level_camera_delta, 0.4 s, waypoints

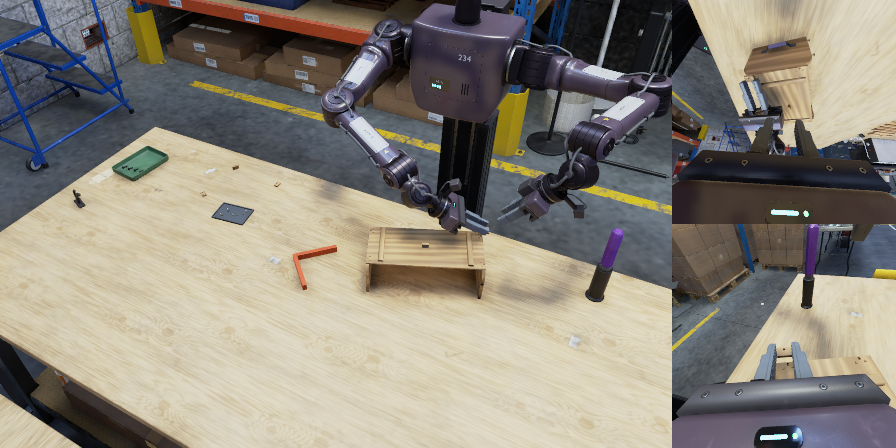R 355 1047 1180, 88 47 -11, -13 0 -99, 21. L 376 927 1084, -59 76 26, -42 -1 -91, 30. Base. Camera 1189, -3 65 76, 100 4 0

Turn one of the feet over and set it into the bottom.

R492504498499501504479 L500499500500500500500 B500500500
